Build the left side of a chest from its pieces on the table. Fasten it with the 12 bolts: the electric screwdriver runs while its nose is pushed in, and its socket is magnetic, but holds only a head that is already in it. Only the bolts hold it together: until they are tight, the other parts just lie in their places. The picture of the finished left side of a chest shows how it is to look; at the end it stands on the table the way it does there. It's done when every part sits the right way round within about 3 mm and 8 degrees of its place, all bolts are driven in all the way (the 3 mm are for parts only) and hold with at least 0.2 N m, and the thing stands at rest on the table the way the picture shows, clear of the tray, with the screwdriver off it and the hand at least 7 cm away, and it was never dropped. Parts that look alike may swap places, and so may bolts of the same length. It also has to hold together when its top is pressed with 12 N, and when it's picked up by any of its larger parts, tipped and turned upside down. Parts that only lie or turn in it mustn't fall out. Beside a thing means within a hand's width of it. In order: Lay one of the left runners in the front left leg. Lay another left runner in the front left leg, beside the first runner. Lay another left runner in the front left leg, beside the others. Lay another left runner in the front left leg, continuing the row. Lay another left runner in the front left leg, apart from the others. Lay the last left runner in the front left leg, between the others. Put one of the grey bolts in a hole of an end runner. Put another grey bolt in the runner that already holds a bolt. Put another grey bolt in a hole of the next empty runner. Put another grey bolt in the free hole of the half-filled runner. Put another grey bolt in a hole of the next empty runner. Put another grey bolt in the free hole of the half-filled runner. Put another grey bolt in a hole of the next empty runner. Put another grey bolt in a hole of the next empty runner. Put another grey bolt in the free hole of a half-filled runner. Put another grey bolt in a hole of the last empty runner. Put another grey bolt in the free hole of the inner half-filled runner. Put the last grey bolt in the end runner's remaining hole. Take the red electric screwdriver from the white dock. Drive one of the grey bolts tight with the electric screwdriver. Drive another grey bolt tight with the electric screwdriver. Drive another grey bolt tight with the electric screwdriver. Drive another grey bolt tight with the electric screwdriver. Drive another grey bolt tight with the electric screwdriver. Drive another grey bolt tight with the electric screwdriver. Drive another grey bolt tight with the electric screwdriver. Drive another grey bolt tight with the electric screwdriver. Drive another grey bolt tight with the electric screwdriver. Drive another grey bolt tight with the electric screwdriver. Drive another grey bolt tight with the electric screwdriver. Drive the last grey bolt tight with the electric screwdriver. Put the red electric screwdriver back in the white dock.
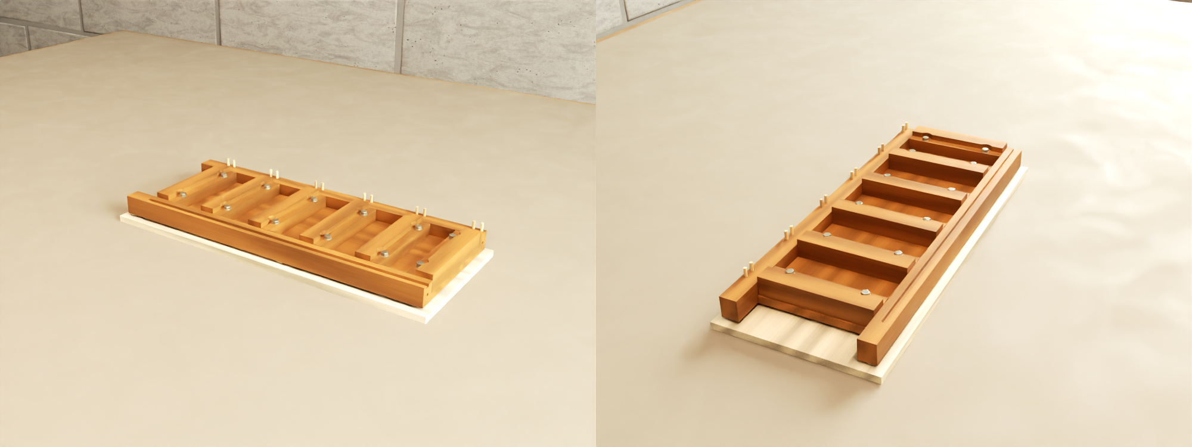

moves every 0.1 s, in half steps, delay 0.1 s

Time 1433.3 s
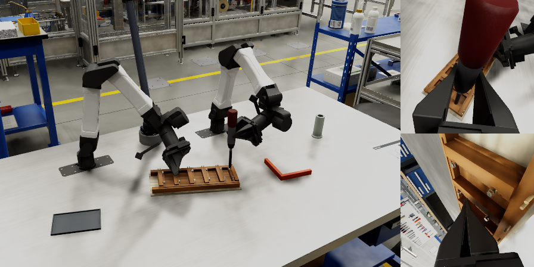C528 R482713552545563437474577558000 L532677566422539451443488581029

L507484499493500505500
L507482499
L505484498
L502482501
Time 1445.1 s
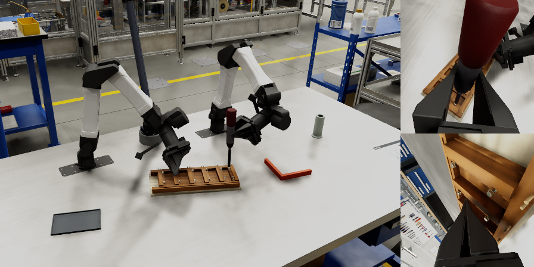C528 R482713552545563437474577558000 L531677566422540451443488581029

L502484497491500508500
L504484497
L506482497
L506480497
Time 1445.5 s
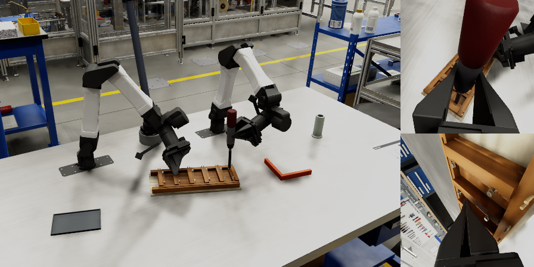C528 R482713552545563437474577558000 L531677566422539451443489582029

L508480498493498505500
L508480498493498505500
L508480498
L505480498
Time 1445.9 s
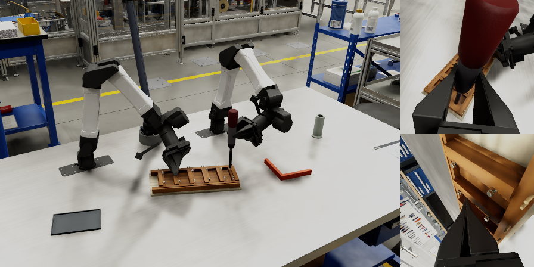C528 R482713552545563437474577558000 L532677566422538451443488582029

L503478499
L499476502
L497476501
L496476500
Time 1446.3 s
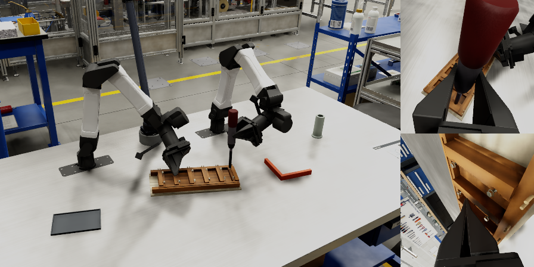C528 R482713552545563437474577558000 L532677566421538451444489582029

L496478500494498503500
L492480498494500503500
L490480497
L490478497494500503500
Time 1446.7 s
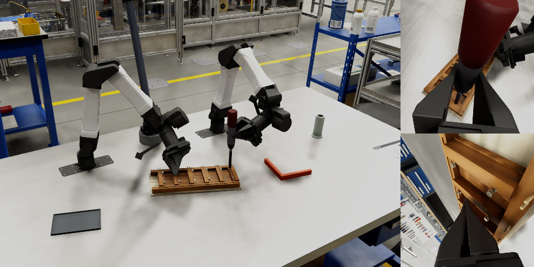C528 R482713552545563437474577558000 L531678566422539451443489582029

L490478497
L489478496495500504500
L489480496
L489484496495500504500
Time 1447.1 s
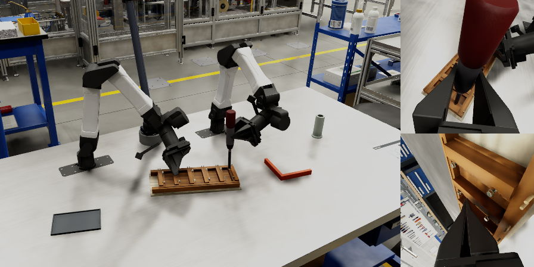C528 R482713552545563437474577558000 L530678565423541451443490581029

L489484496
L490486497
L490486497
hold
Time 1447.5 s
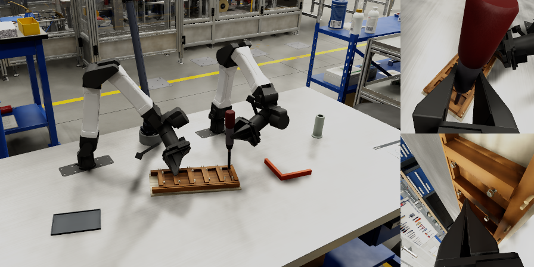C528 R482713552545563437474577558000 L530679565424542451442490581029

hold
hold
hold
hold
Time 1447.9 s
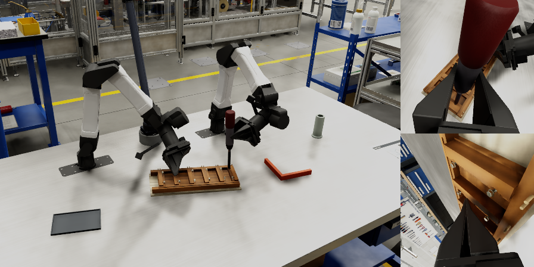C528 R482713552545563437474577558000 L530678565424542450442489581029

hold
hold
hold
hold
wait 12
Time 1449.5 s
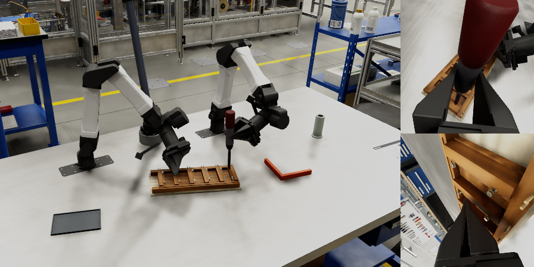C528 R482713552545563437474577558000 L530678565424542450442490581029

hold
hold
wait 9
L494486499
L498490499495502504500
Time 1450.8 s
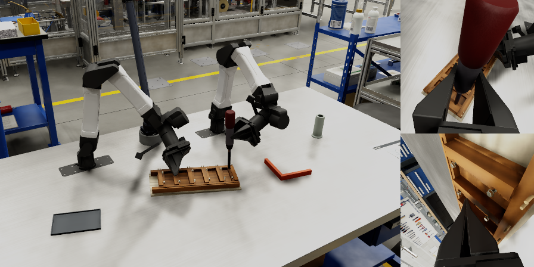C528 R482713552545563437474577558000 L530678565424542450442490581029

L503494499
L505500498500502504500
L507510499501502503500
L508522502504502500500
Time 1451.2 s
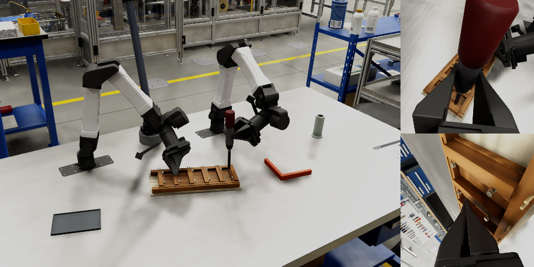C528 R482713552545563437474577558000 L530678565423541451443490581029

L507536504507500495500
L506552506512500491500
L507564508516500488500
L508574509518502485500
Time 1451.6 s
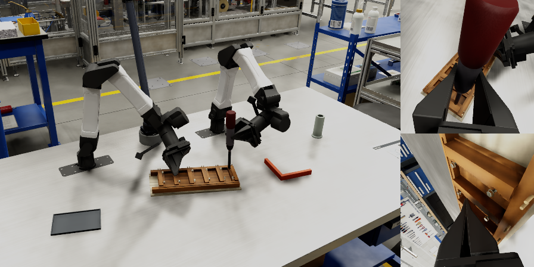C528 R482713552545563437474577558000 L530679566423541452443489582029

L508584511520502481500
L507596513523502479500
L509602517524502477500
L509604517525504475500
